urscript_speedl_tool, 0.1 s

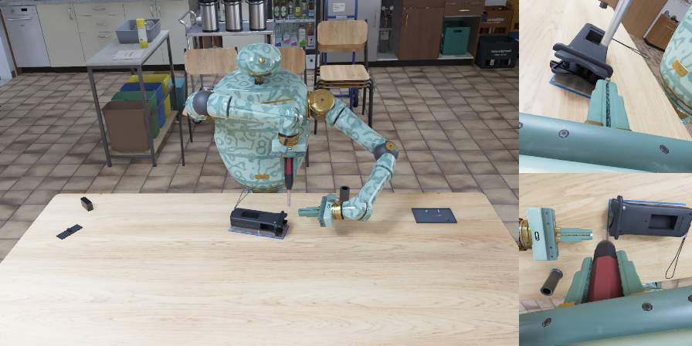R 69 830 1495, 0 100 3, -100 -1 2, 30. L 116 1002 1504, -92 23 31, 26 -22 94, 2. Base. Camera 1078, -2 48 87, 100 4 0

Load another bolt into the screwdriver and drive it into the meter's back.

speedl(in_tool([-0.006, -0.022, 0.027, 0.00, 0.00, 0.00]), a=5) # right
rq_move(255) # right
speedl(in_tool([0.004, -0.028, 0.046, -0.05, 0.17, 0.49]), a=5) # left
rq_move(254) # left
set_base([0.000, 0.000, 0.00])
